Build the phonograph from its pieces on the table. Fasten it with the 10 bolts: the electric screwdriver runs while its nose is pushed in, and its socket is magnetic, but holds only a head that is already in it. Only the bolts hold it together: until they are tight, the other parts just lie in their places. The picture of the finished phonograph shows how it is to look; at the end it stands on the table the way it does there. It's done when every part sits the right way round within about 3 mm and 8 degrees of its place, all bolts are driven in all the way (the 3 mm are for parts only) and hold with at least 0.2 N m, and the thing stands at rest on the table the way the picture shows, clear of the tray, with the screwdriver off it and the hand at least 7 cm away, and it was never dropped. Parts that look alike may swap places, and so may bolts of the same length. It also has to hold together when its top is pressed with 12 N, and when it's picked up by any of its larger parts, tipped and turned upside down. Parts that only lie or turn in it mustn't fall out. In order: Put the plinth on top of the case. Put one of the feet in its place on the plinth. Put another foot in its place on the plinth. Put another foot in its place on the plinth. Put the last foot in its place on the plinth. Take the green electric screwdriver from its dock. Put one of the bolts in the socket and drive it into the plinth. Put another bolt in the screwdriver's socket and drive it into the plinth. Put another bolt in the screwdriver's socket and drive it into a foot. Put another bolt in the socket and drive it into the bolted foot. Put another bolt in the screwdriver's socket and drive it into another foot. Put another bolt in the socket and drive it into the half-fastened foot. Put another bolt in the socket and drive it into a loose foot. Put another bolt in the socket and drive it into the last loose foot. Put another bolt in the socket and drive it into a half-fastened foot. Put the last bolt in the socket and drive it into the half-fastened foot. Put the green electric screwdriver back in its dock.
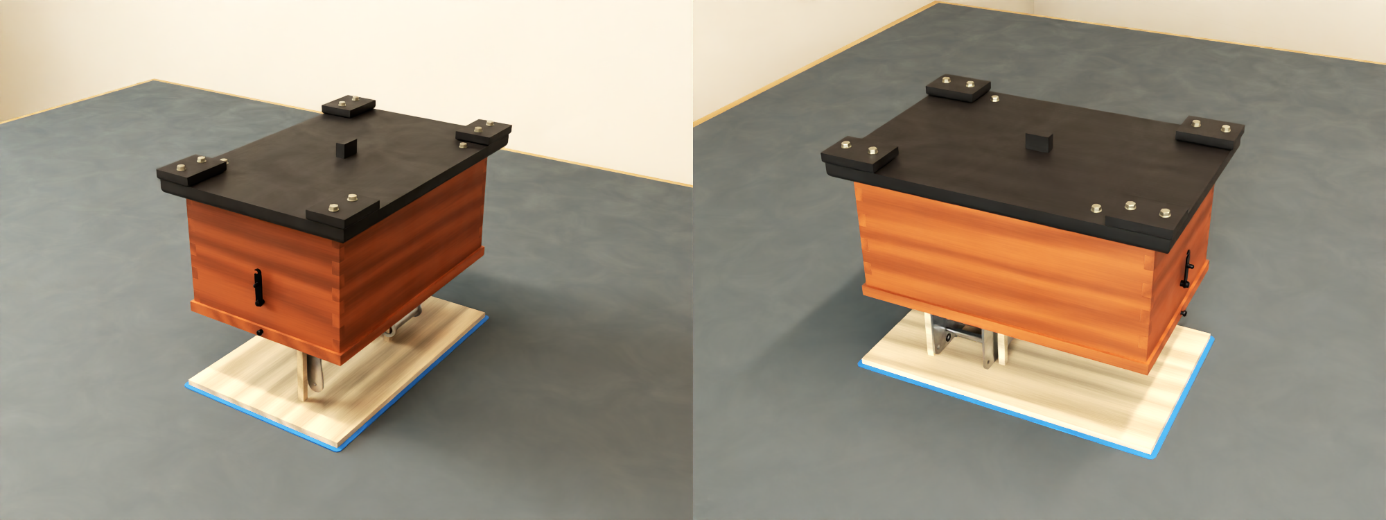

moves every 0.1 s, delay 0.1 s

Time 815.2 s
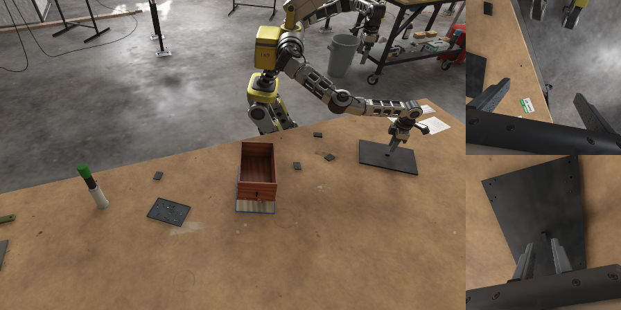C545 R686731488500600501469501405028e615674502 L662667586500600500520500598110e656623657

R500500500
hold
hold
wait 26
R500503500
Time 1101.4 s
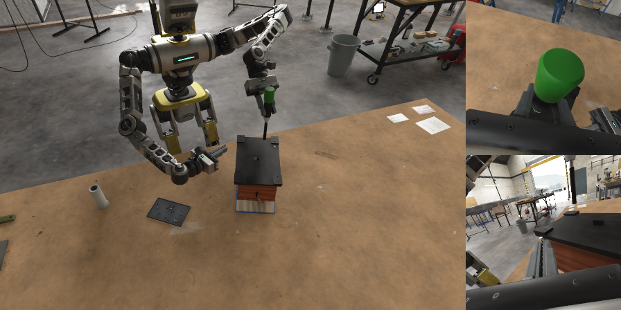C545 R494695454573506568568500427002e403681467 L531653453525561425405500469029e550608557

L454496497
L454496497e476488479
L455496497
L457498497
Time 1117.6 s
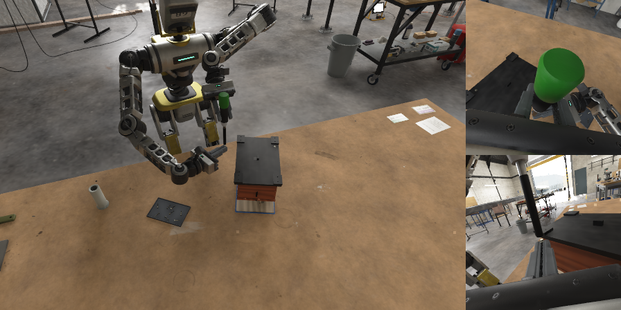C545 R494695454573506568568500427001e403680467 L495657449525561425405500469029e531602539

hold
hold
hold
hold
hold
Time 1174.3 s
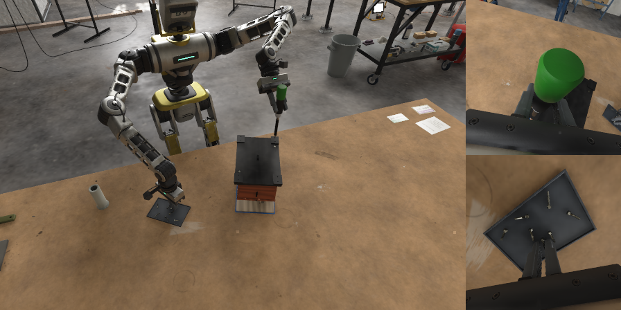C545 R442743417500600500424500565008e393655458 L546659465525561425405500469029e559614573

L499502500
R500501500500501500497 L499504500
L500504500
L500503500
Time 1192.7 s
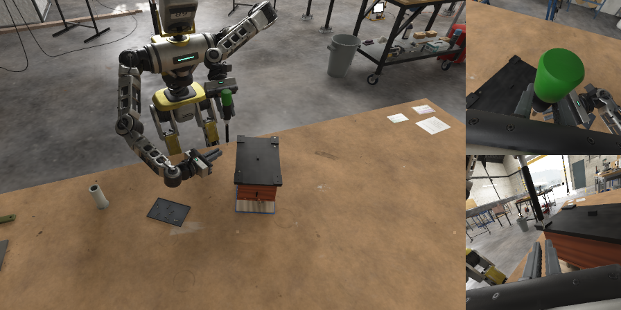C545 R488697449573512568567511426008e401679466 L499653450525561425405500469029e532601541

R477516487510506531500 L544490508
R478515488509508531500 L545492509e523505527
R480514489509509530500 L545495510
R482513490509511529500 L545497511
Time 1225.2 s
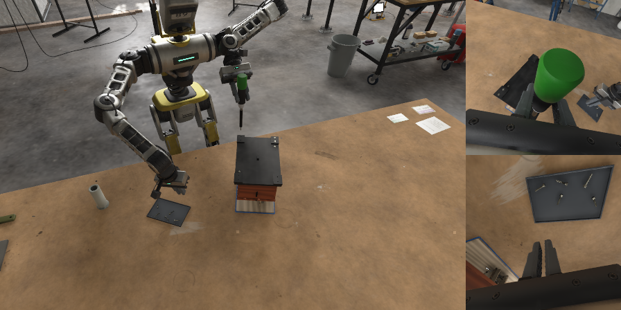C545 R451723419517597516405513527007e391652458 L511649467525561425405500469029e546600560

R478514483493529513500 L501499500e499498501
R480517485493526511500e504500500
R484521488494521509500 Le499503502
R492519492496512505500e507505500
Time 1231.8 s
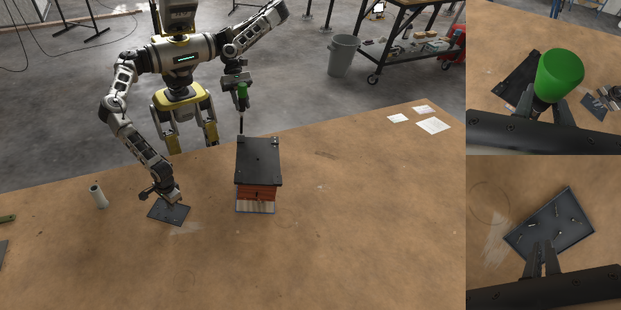C545 R441737411500600500426500568007e395653458 L512658468525561425405500469029e547603557

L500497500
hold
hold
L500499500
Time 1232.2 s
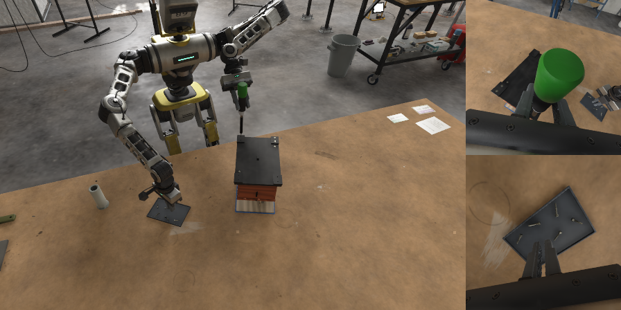C545 R441737411500600500426500568007e395653458 L512658468525561425405500469029e547603558

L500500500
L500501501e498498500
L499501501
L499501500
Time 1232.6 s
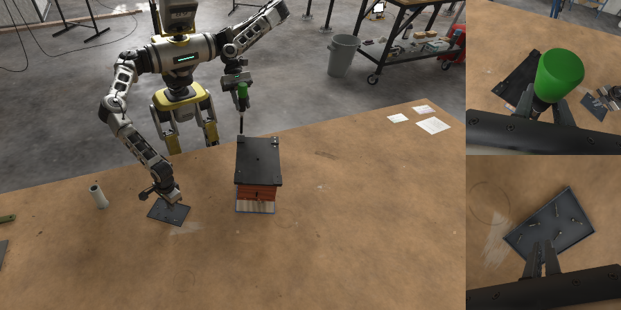C545 R441737411500600500426500568007e395653458 L512658468525561425405500469029e547603558

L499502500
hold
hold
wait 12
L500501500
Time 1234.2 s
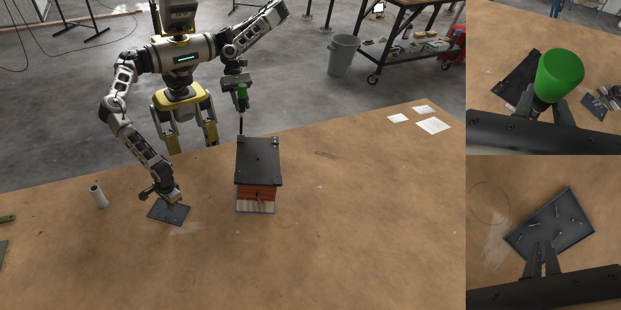C545 R441737411500600500426500568007e395653458 L511659468525561425405500469029e547603557

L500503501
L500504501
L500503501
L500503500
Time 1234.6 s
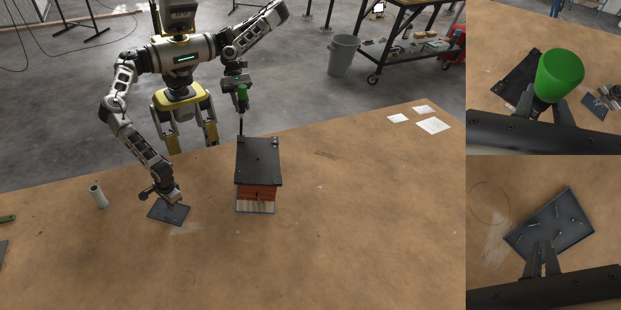C545 R441737411500600500426500568007e395653458 L511660468525561425405500469029e547604557

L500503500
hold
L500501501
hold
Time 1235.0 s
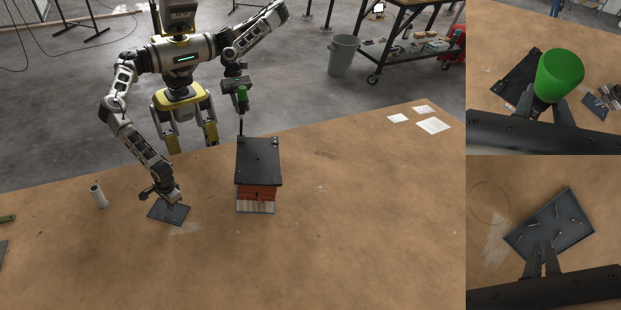C545 R441737411500600500426500568007e395653458 L511661468525561424405500469029e547604556

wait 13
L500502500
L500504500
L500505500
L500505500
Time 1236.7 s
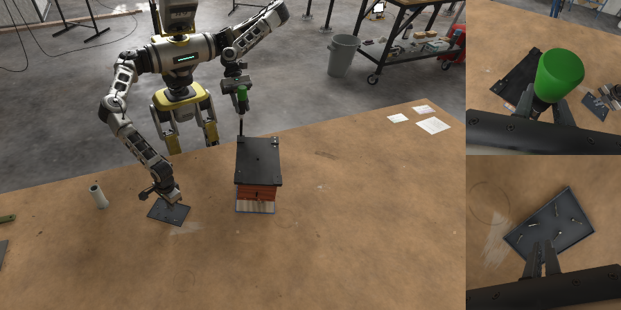C545 R441737411500600500426500568007e395653458 L511661468525560424405500469029e547605556

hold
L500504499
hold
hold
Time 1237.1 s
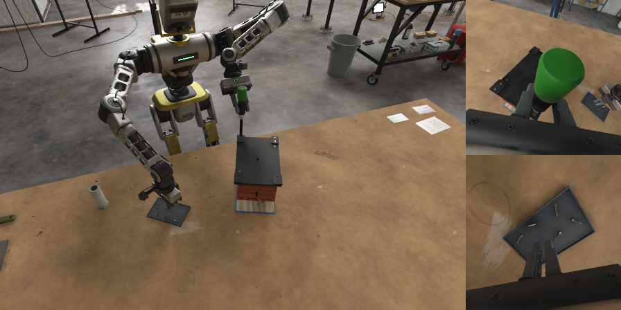C545 R441737411500600500426500568007e395653458 L511662468525560424405500469029e547605556

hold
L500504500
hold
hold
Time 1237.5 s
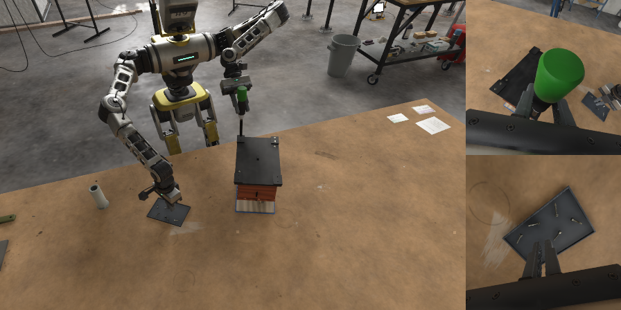C545 R441737411500600500426500568007e395653458 L511662468525561424405500469029e547605556

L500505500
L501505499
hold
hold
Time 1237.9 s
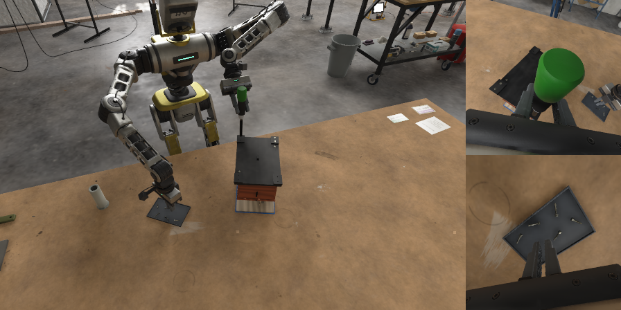C545 R441737411500600500426500568007e395653458 L511662468525560424405500469029e547605556

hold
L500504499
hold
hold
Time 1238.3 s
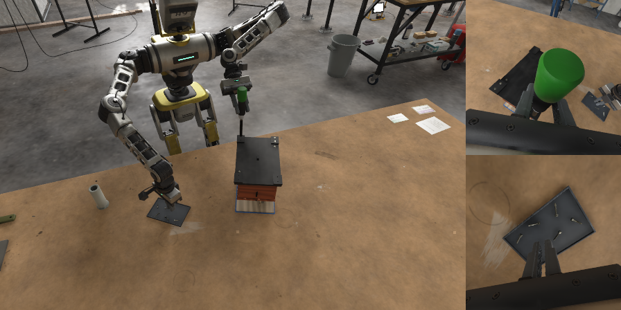C545 R441737411500600500426500568007e395653458 L511662468525561424405500469029e547605556

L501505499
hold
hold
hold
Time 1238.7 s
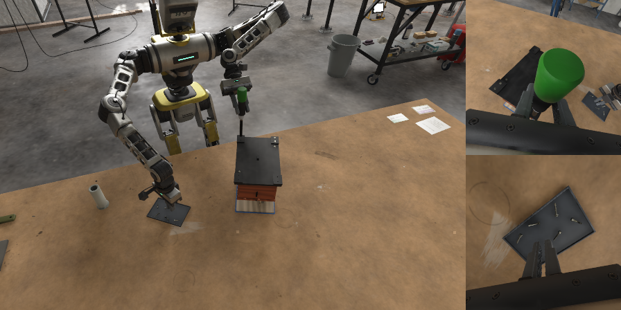C545 R441737411500600500426501568007e395653458 L511663468525561425405500469029e547605555

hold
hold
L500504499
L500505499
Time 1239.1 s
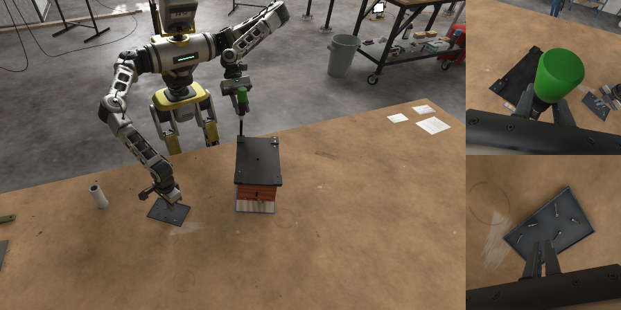C545 R441737411500600500426500568007e395653458 L511663468525561425405500469029e547605555

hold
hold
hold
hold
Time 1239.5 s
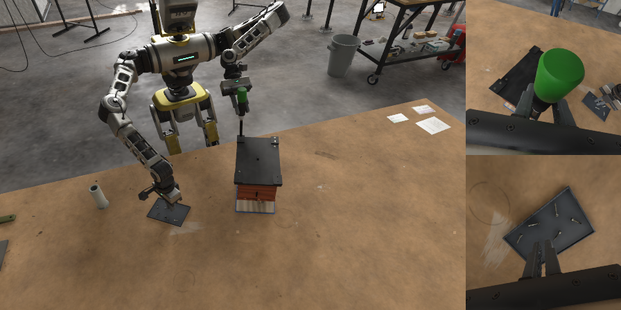C545 R441737411500600500426500568007e395653458 L511663468525561425405500469029e547605555

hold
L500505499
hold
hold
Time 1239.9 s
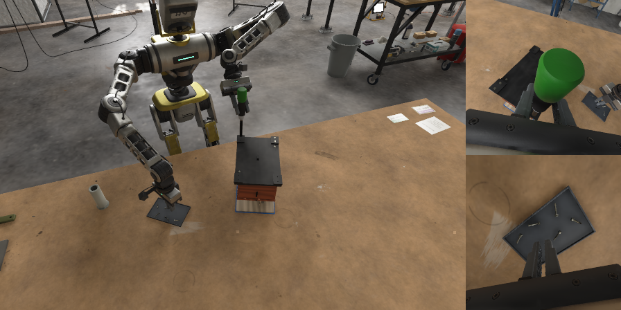C545 R441737411500600500426500568007e395653458 L511663468525561425405500469029e547605555

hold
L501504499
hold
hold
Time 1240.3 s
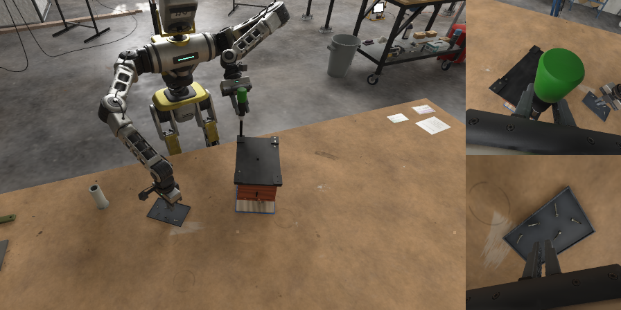C545 R441737411500600500426500568007e395653458 L511663468525561425405500469029e547605555

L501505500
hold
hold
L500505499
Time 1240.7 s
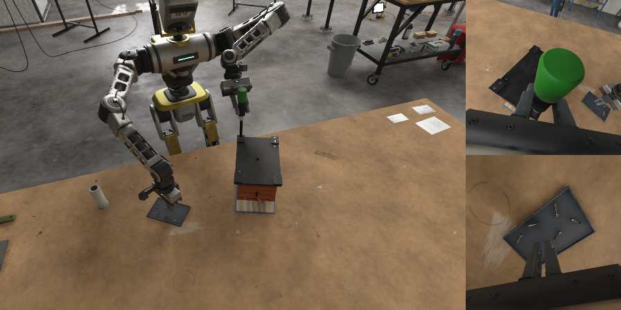C545 R441737411500600500426500568007e395653458 L511663468525561424405500469029e548606555

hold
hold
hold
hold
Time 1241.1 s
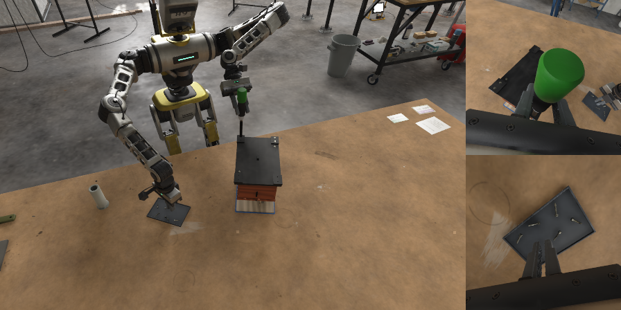C545 R441737411500600500426500568007e395653458 L511664468525561424405500469029e548606555

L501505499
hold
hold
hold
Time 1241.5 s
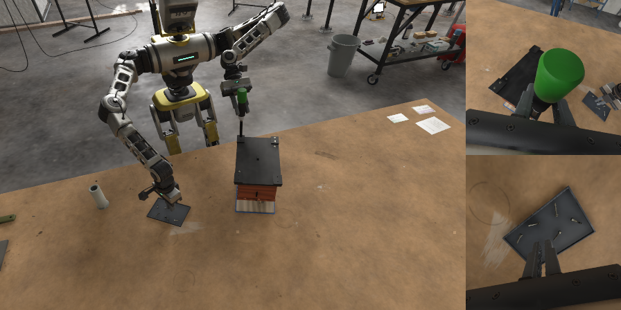C545 R441737411500600500426500568007e395653458 L511664468525561424405500469029e548606555

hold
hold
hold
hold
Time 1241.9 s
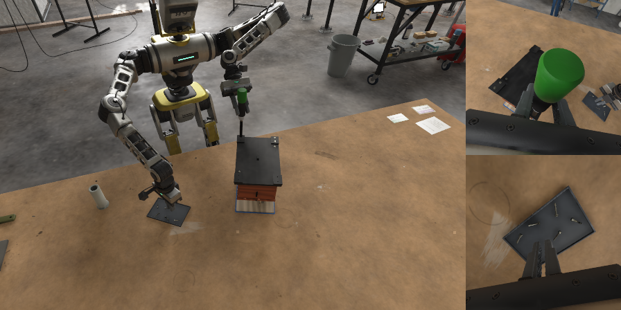C545 R441737411500600500426500568007e395653458 L511664468525561425405500469029e548606555

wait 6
R500499500
R500492500500498500500 L500496499e497496502
R499482500500495500500 L500487499
R498470500500492500500 L497477497
R497460500500488500500 L493466493
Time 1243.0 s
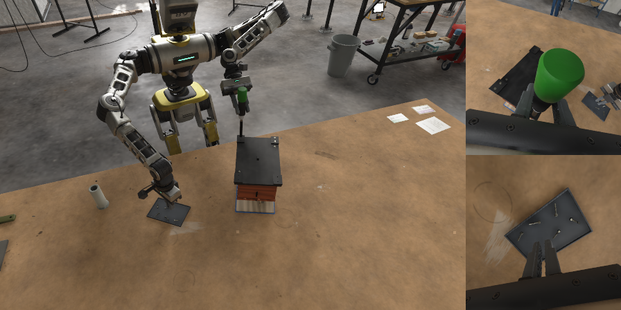C545 R441733411500600500424500565007e393650458 L512662467525561425405500469029e547605556

R497455500500485500500 L484471484e482485490
R497454500500482500500 L476480473
R497454501500480500500 L472487468
R497454501501479500500 L473490470
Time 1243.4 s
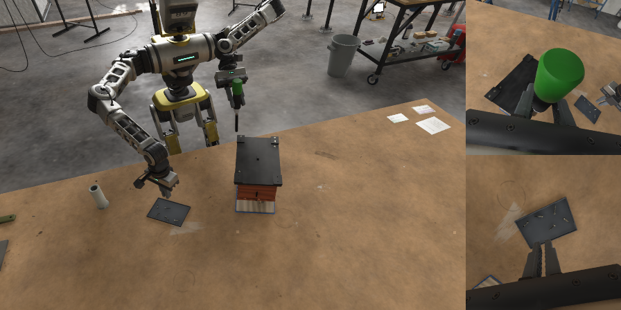C545 R440714411500600499412501547007e388641458 L505650460525561425405500469029e540599552

R498453500501479500500 L479492477e478497480
R497453500500481500500 L486493485
R498455501500484500500 L493495493
R498461502500488500500
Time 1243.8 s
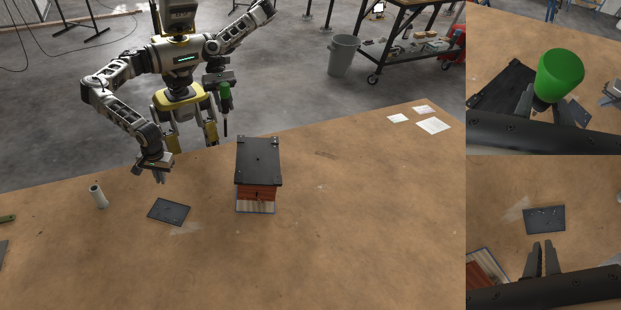C545 R438693411500600499402501517007e385632460 L496647450525561425405500469029e530598542

R499471501500492500500
R499480500500495500500
R500490499
R500497499
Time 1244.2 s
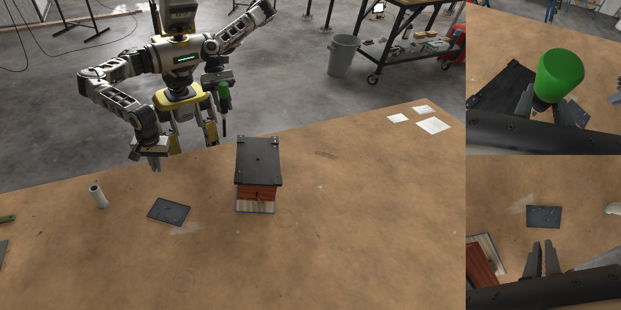C545 R438680412501600499400501503007e384627461 L495647449525561425405500469029e530598542

hold
hold
hold
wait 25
R500505501500503500500
